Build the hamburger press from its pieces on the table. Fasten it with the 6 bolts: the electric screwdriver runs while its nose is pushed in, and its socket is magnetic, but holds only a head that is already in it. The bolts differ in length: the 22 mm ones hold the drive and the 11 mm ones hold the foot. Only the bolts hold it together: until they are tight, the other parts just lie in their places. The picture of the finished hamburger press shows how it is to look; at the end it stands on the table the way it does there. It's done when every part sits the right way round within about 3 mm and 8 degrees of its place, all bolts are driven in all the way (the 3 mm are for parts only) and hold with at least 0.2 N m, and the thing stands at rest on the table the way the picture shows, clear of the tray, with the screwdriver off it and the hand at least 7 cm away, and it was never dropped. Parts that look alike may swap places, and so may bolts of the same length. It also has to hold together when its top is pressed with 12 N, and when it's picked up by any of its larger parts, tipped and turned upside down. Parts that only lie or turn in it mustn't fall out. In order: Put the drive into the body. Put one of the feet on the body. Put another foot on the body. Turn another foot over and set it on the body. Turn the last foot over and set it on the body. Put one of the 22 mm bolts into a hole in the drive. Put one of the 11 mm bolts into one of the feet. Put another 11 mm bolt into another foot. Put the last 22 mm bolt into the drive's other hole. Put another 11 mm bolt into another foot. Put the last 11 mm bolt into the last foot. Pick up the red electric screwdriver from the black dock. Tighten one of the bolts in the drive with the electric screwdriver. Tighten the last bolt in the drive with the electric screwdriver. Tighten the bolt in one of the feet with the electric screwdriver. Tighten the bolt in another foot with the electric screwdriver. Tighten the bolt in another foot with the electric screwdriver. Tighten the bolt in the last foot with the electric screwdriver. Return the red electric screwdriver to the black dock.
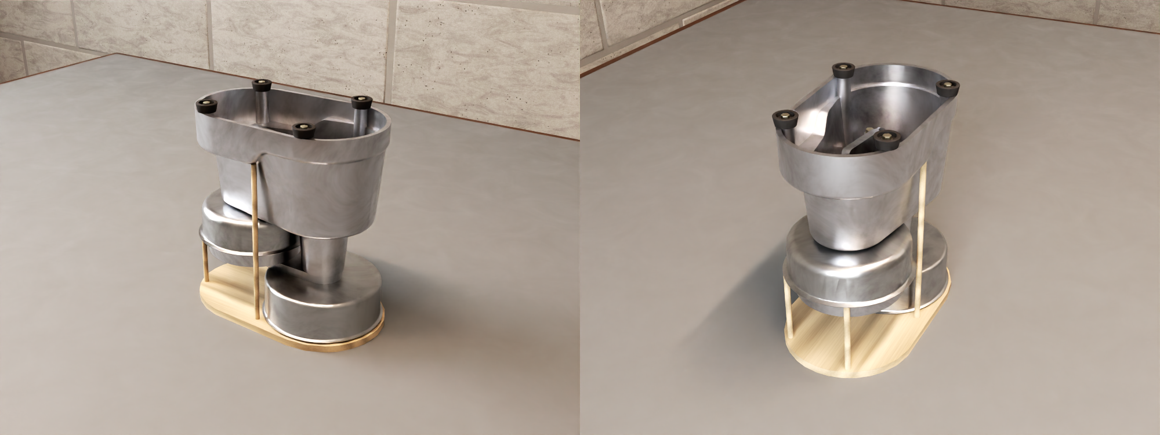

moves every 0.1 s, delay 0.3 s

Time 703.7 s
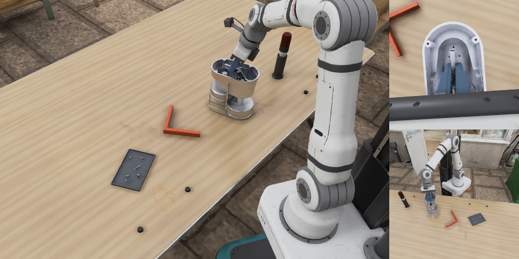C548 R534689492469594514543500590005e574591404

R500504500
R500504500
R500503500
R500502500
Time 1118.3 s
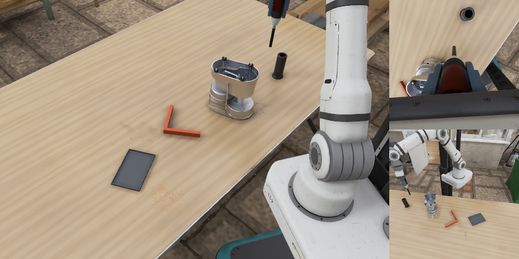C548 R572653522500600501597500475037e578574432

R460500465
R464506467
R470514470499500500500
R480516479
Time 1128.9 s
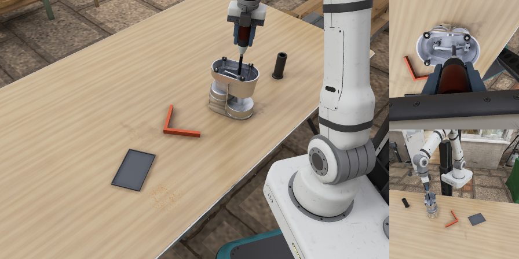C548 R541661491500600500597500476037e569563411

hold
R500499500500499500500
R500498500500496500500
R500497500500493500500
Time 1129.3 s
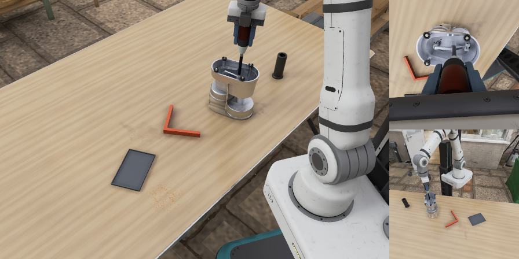C548 R541661491500600500597500476037e569563411

R500496500500488500500
R500497500500484500500
R500498500500482500500
R500499500500482500500
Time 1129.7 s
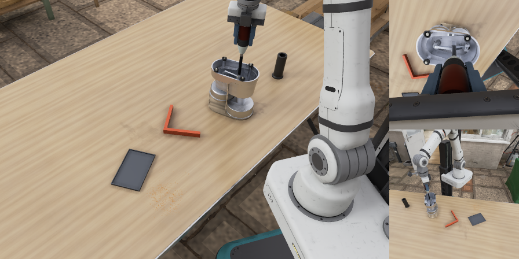C548 R541661491500600500598500481037e569563411

R500499500500483500500
R500499499500484500500
R500499499500489500500
R500499500500493500500
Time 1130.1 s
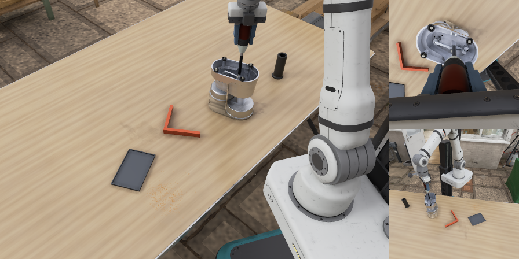C548 R541660491501600500600499506037e569563411

hold
hold
hold
hold
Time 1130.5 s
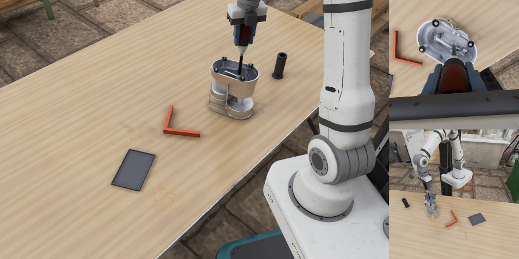C548 R541660491501600500597499523037e569563411

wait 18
R500500500
R500501500
R500501500
R500500500
hold
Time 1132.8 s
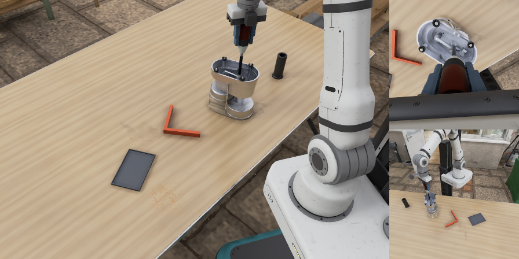C548 R541661491501600500597499524037e568563411

hold
hold
hold
hold
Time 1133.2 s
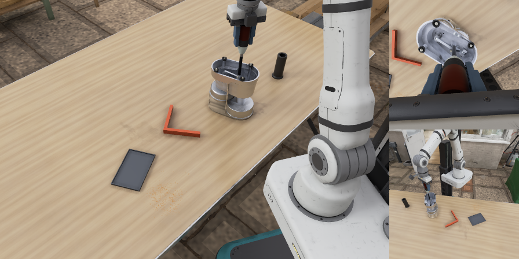C548 R541661491501600500597499524037e568563412

hold
hold
hold
hold
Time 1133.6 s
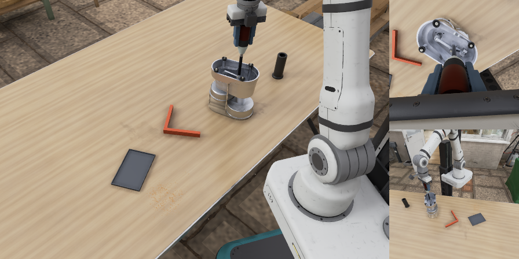C548 R541661491500600500597500524037e568563412

hold
hold
hold
hold
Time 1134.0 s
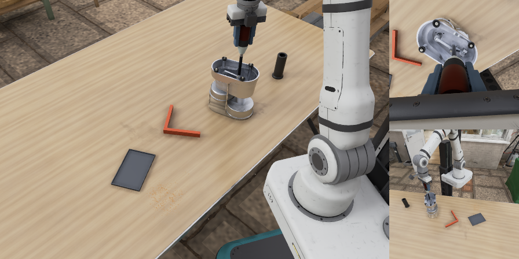C548 R541661491500600500597500524037e568563412

hold
hold
hold
hold
hold
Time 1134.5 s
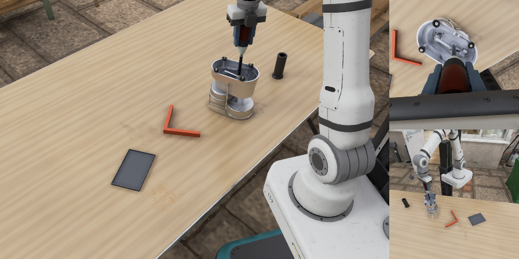C548 R541661491500600500597500524037e568563412

hold
hold
hold
hold
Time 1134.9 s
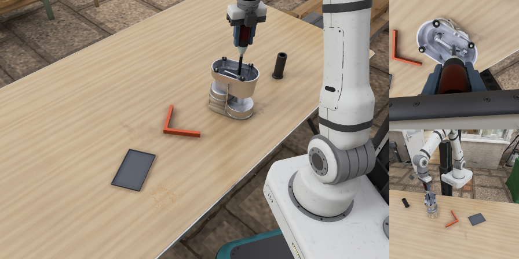C548 R541661491500600500597500524037e568563412

hold
hold
hold
hold
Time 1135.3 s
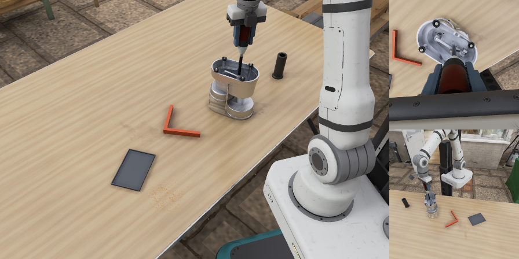C548 R541661491500600500597500524037e568563412

hold
hold
hold
hold
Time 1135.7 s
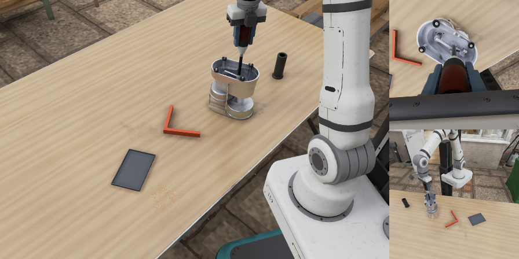C548 R541661491500600500597500524037e568563412

hold
hold
hold
hold
hold
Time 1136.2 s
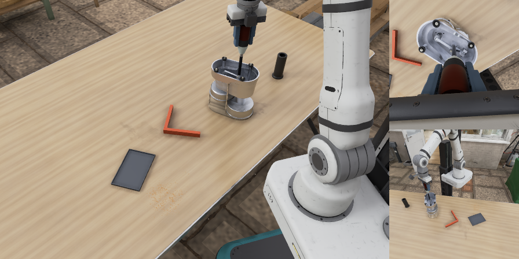C548 R541661491500600500597500524037e568563412

hold
R500500500
hold
R500500500
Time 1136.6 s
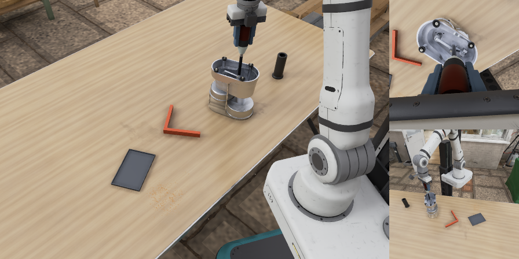C548 R541661491500600500597500524037e568563412

R500500499
R500501499
R500502500
R500503500
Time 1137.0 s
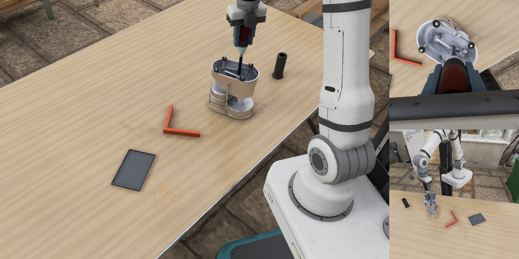C548 R541661491500600500597500524037e568563412

R500503500
R500503500
R500503500
hold
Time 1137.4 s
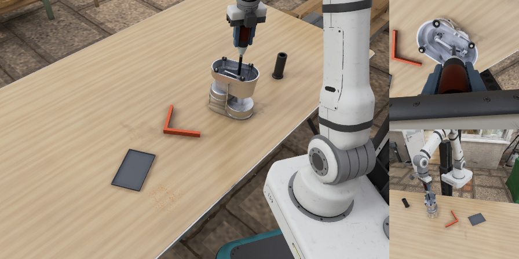C548 R541662491500600500597500524037e568563412

R500503500
hold
hold
hold
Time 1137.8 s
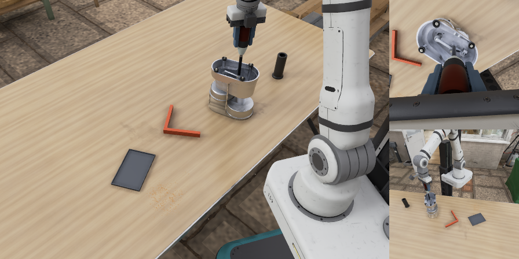C548 R541662491501600500597500524037e568563412

R500503500
hold
hold
R500503500
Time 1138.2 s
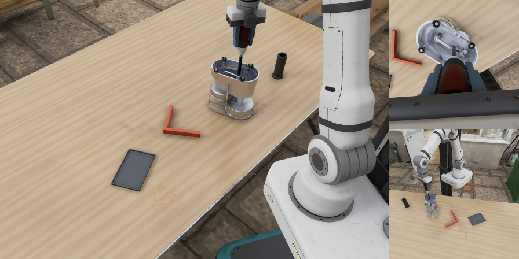C548 R541662491501600500597499524037e568563412

hold
hold
hold
R500503499
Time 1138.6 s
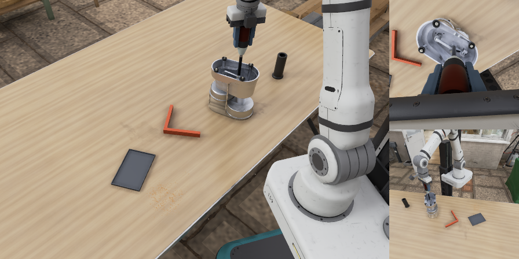C548 R541662491501600500597499524037e568563412

hold
R500503500
hold
hold
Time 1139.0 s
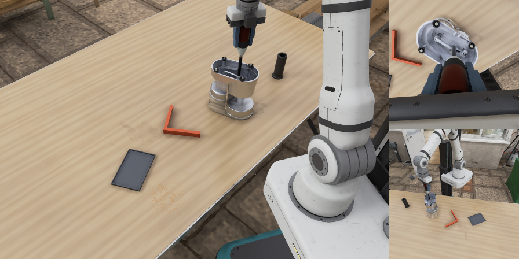C548 R541662491501600500597499524037e568563412

hold
hold
R500503500
hold
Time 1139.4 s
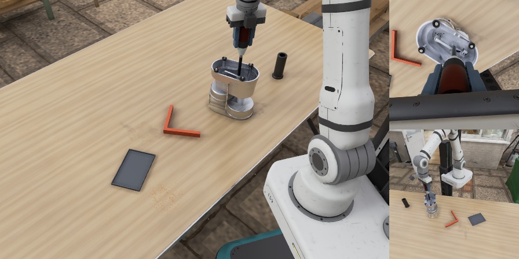C548 R541662491501600500597499524037e568563412

hold
R500503500
hold
hold
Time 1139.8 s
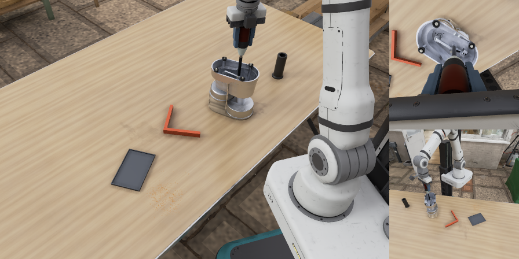C548 R541662491501600500597499524037e568563412

R501503500
hold
R500503499
hold
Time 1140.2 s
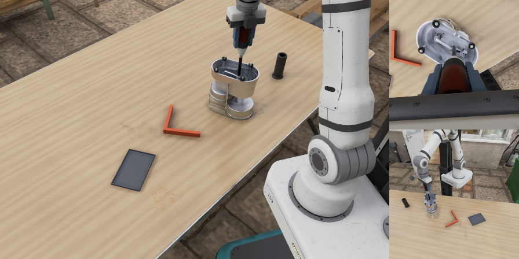C548 R541663491501600500597499524037e568563412

R500503500
hold
hold
hold
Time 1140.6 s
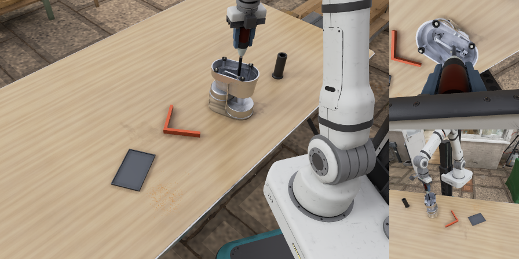C548 R541663491501600500597499524037e568563412

hold
R500503500
hold
hold
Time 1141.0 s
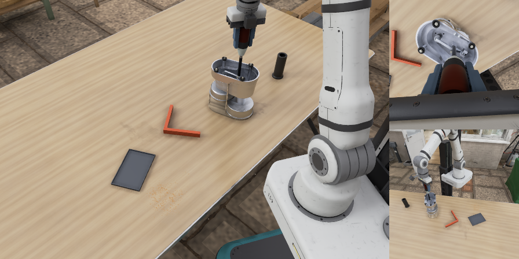C548 R541663491500600500597500524037e568563412

R500503500
hold
hold
hold
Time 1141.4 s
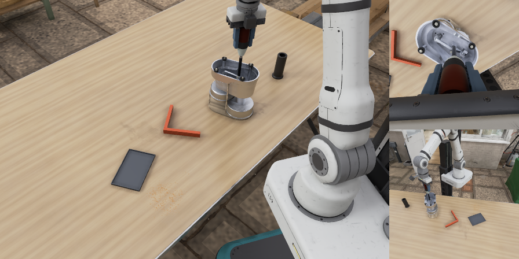C548 R541663491501600500597500524037e568563412

R500503499
hold
R500503500
hold
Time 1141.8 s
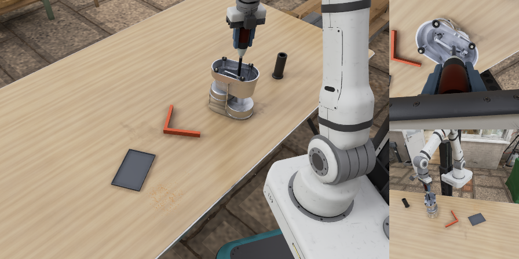C548 R541663491501600500597499524037e568563412

hold
hold
hold
R500503500
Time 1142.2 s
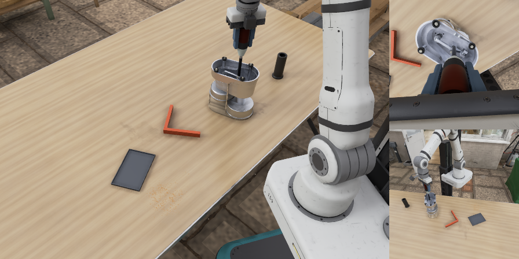C548 R541663491501600500597499524037e568563412

hold
hold
R500503500
hold
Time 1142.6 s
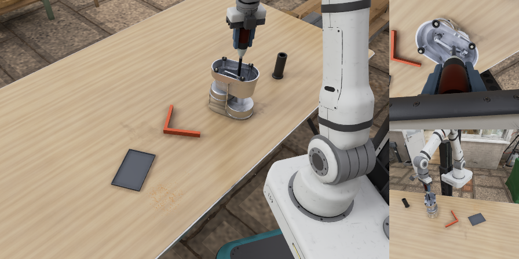C548 R541663491501600500597499524037e568563413

hold
R500503499
hold
R500503500
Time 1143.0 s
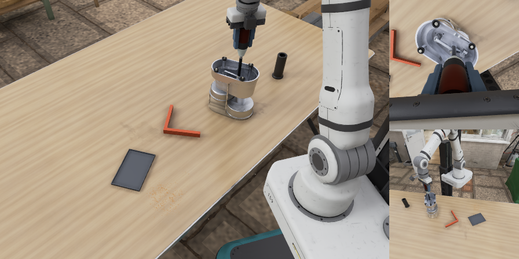C548 R541663491501600500597499525037e568563413

R500503500
hold
hold
hold
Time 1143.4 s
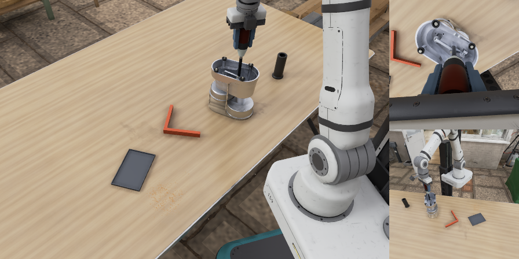C548 R541663491501600500597499524037e568563412

hold
hold
hold
hold
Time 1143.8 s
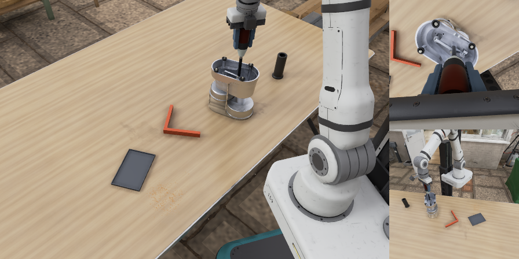C548 R541664491501600500597499524037e568563412

hold
hold
hold
hold
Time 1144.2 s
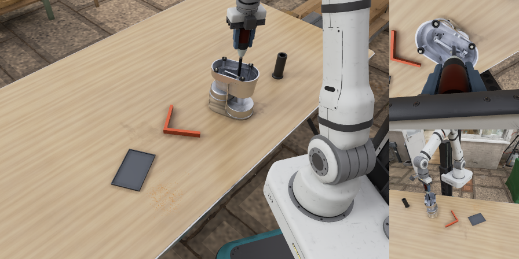C548 R541664491501600500597499524037e568563412

hold
hold
hold
hold
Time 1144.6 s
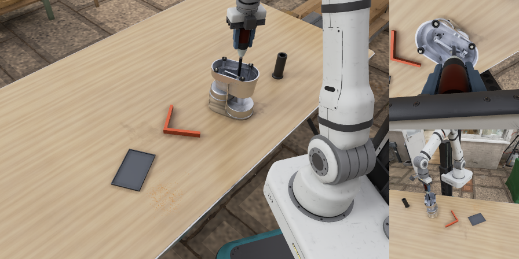C548 R541664491501600500597499524037e568563412

hold
hold
hold
hold
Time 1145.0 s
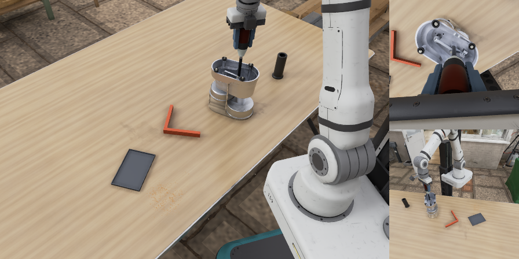C548 R541664491501600500597499524037e568563412

hold
hold
hold
hold
hold
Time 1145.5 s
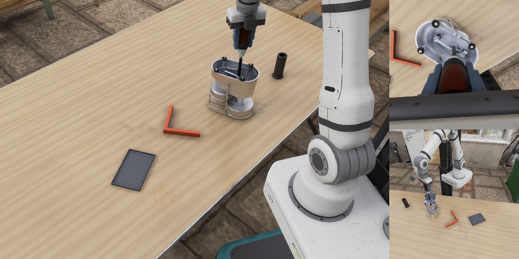C548 R541664491501600500597499524037e568563412

hold
hold
hold
hold
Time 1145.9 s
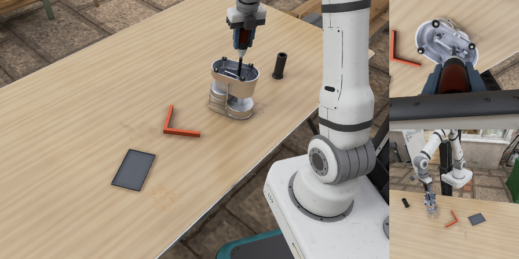C548 R541664491501600500597499524037e568563412

hold
hold
hold
hold
hold
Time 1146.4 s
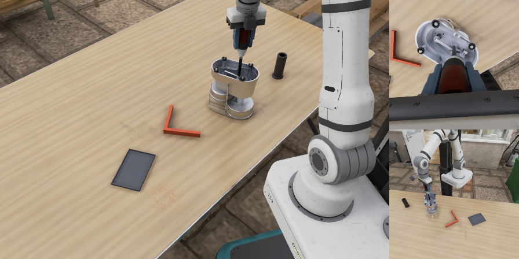C548 R541664491501600500597499524037e568563412

hold
hold
hold
hold
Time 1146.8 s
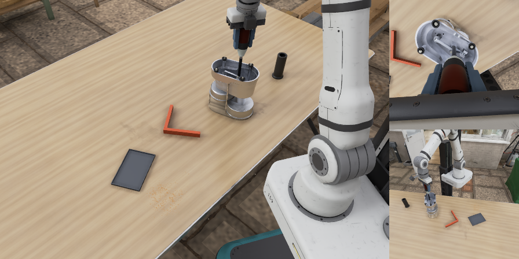C548 R541664491501600500597499524037e568563412

hold
hold
hold
hold
hold
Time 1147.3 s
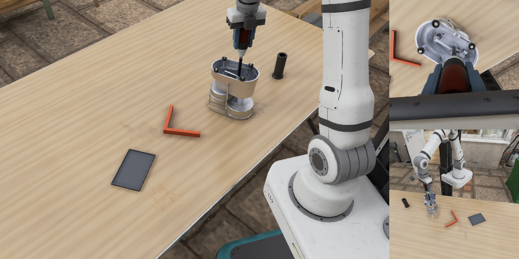C548 R541664491501600500597499524037e568563412

hold
hold
hold
hold
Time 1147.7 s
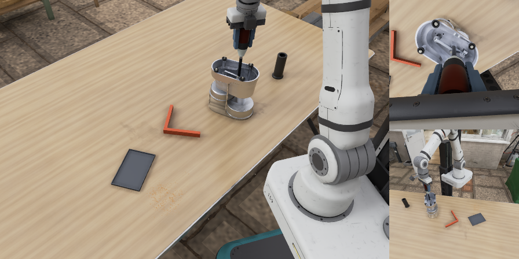C548 R541664491501600500597499524037e568563412

hold
hold
hold
hold
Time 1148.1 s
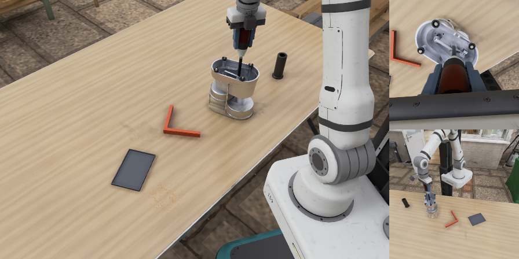C548 R541664491501600500597499524037e568563412

hold
hold
hold
hold
hold
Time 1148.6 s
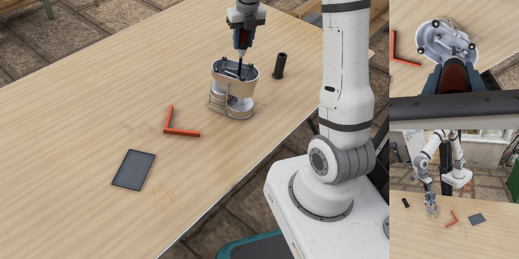C548 R541664491501600500597499524037e568563412

hold
hold
hold
hold
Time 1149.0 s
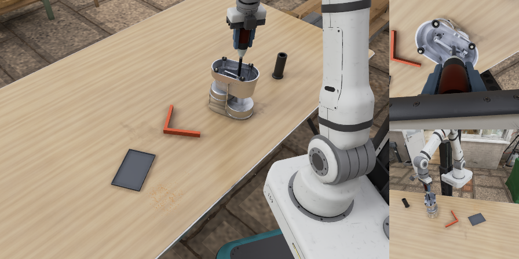C548 R541664491500600500597499524037e568563412

hold
hold
hold
hold
